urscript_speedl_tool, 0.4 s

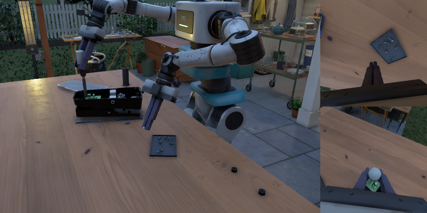R -334 270 1098, -36 87 -34, -69 0 73, 37. L -50 452 899, -36 87 -34, 83 14 -54, 3. Base. Camera 1282, 0 38 92, 100 0 0

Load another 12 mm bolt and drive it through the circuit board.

speedl(in_tool([-0.003, -0.108, -0.099, 0.14, 0.01, -0.29]), a=5) # right
rq_move(202) # right
speedl(in_tool([0.017, -0.160, -0.050, 0.60, -0.59, 0.71]), a=5) # left
rq_move(255) # left
set_base([0.000, 0.000, 0.000])
